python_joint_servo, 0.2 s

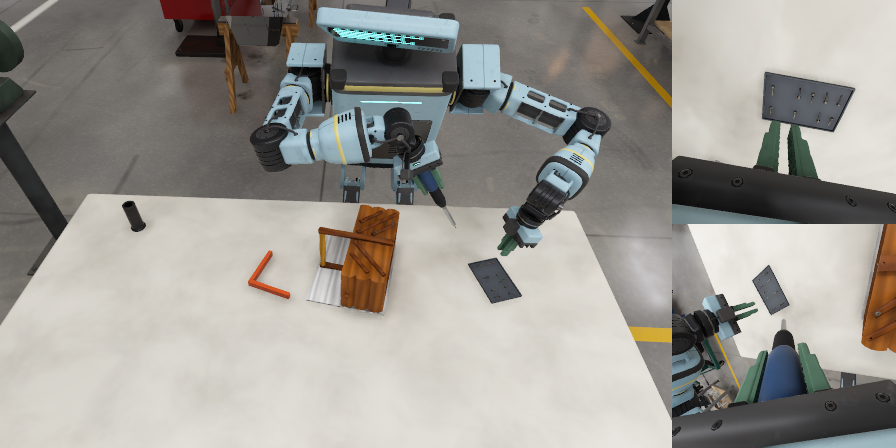R joints 112 13 -76 107 91 -73 94, 394 107 1064, -1 51 -86, 0 -86 -51, 34. L joints 80 72 -68 112 88 -75 141, 426 337 865, 0 -25 -97, 97 23 -6, 11. Torso joints 433. Base. Camera 1283 -98 1823, -70 -4 -71, -5 100 0
right.servo_j([1.963, 0.227, -1.322, 1.865, 1.589, -1.275, 1.640])
right.gripper.move(0.034)
left.servo_j([1.399, 1.252, -1.193, 1.959, 1.540, -1.313, 2.460])
left.gripper.move(0.011)
torso.move(0.433)
base.move(0.000, 0.000, 0.000)

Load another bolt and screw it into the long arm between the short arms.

right.servo_j([2.051, 0.198, -1.324, 1.840, 1.674, -1.417, 1.662])
right.gripper.move(0.001)
left.servo_j([1.402, 1.176, -1.247, 1.951, 1.324, -1.411, 2.680])
left.gripper.move(0.013)
